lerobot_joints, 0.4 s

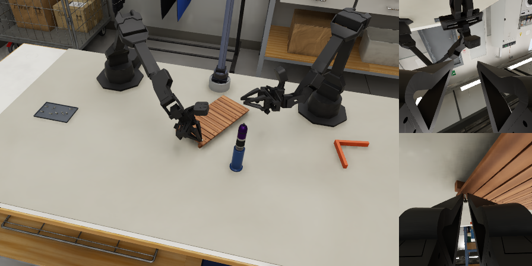R joints 44 35 82 40 44 110, 405 -7 38, -3 59 -80, -100 0 3, 6. L joints 35 0 141 138 59 10, 333 134 196, 34 -94 1, 91 33 26, 36. Camera 1261 138 887, -72 -12 -69, -21 98 4
{"right_j1.pos": 44.2, "right_j2.pos": 35.4, "right_j3.pos": 81.7, "right_j4.pos": 39.8, "right_j5.pos": 44.0, "right_j6.pos": 110.3, "right_grip.pos": 9, "left_j1.pos": 35.4, "left_j2.pos": 0.3, "left_j3.pos": 140.7, "left_j4.pos": 138.4, "left_j5.pos": 59.2, "left_j6.pos": 9.7, "left_grip.pos": 54}

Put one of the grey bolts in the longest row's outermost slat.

{"right_j1.pos": 44.2, "right_j2.pos": 35.3, "right_j3.pos": 81.4, "right_j4.pos": 39.3, "right_j5.pos": 44.4, "right_j6.pos": 110.8, "right_grip.pos": 3, "left_j1.pos": 35.4, "left_j2.pos": 0.3, "left_j3.pos": 140.7, "left_j4.pos": 138.4, "left_j5.pos": 59.2, "left_j6.pos": 9.7, "left_grip.pos": 54}
